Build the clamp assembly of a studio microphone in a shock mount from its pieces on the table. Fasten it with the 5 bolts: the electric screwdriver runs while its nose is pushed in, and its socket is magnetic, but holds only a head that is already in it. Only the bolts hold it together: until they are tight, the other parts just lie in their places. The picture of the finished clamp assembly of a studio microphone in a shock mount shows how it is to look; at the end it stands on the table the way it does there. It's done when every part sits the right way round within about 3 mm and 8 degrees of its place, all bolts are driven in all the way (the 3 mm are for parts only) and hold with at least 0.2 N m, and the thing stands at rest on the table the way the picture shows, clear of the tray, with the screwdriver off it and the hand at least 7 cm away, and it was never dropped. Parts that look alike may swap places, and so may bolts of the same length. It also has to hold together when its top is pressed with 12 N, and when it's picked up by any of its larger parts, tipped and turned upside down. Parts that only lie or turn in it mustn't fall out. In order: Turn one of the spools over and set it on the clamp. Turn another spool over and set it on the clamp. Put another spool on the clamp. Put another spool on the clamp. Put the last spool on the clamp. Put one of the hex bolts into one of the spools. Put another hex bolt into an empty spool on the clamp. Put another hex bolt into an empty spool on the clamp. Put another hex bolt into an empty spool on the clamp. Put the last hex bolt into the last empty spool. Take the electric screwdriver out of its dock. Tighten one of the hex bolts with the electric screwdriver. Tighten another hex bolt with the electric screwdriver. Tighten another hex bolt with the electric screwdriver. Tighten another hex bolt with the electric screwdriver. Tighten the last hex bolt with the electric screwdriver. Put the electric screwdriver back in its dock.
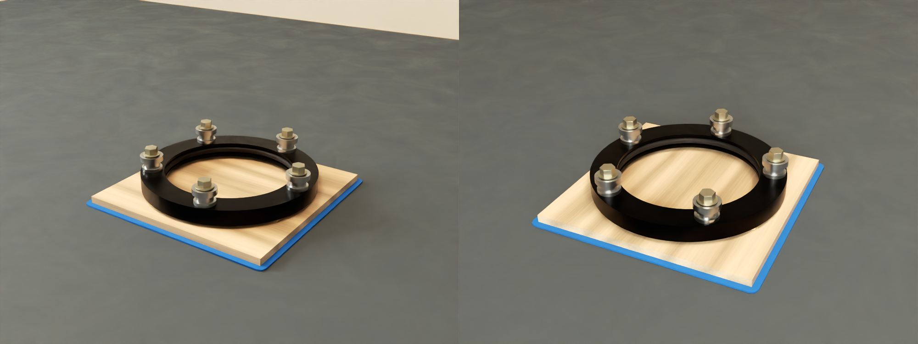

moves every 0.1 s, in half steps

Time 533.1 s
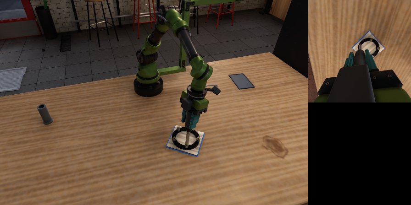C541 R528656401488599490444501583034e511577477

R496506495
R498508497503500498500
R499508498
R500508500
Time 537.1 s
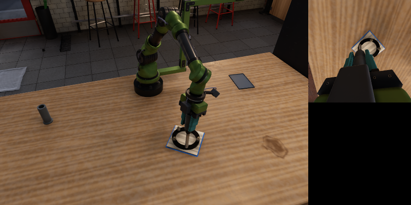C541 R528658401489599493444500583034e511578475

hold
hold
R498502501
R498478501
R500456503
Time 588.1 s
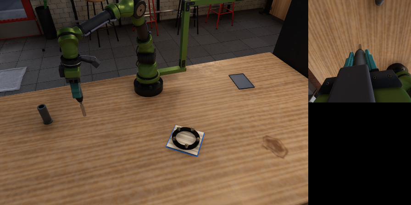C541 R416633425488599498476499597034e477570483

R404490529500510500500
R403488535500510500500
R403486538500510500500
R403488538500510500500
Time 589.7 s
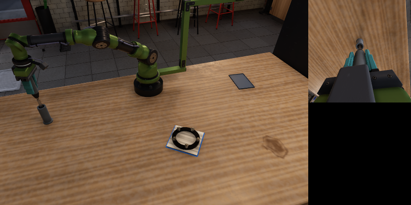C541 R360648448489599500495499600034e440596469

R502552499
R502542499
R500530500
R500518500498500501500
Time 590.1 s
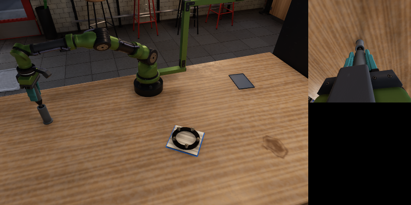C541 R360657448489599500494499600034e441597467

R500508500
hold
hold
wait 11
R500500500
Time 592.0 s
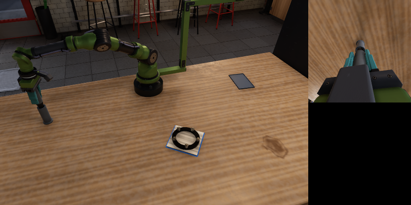C541 R360661447489599499494500600034e442597466

R501514502
R500510500
R500506500
R500504500
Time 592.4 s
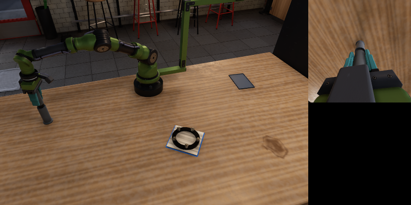C541 R360663447489599499494500600034e442598466

hold
hold
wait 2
Re496494508
hold
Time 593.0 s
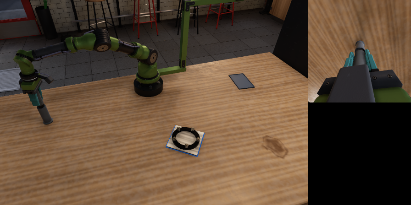C541 R360663448488599500494500600034e441597466

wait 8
R502500499499500498522
hold
hold
R502502499500500500500
hold
hold
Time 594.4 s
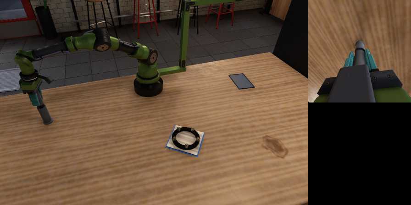C541 R360663447488599500494500600034e441597467

hold
hold
hold
hold
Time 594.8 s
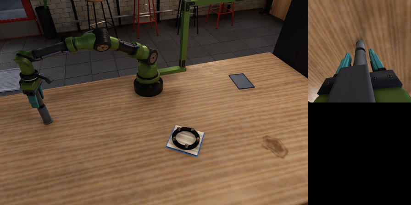C541 R360664447489599500494500600056e441597467

R498490501
R500476500
R500456500
R500436500
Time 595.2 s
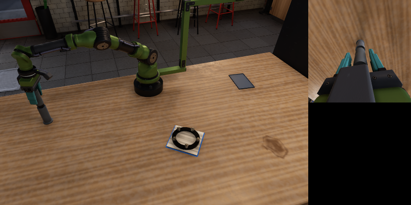C541 R360657447489599499494500600056e442596468

R500424500
R500420500
R500430500
R500450500e490506503
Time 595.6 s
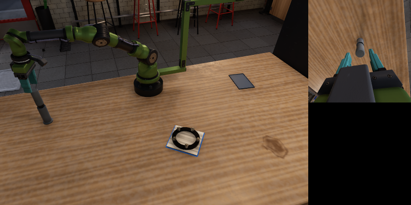C541 R360641447488599499495500600056e440594471

R500472500
R500490497
hold
R500500500
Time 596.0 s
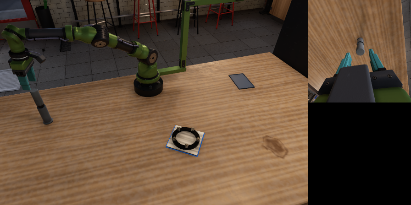C541 R360639447489599500495500600056e439595471

hold
hold
hold
hold
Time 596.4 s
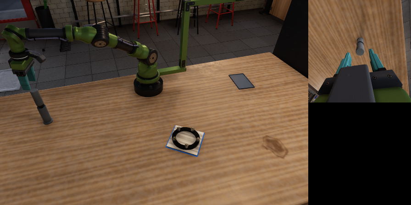C541 R360638447489599500495500600056e439595471

hold
hold
hold
hold
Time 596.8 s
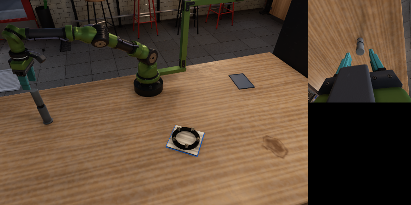C541 R360638447489599500495500600056e439595471

done
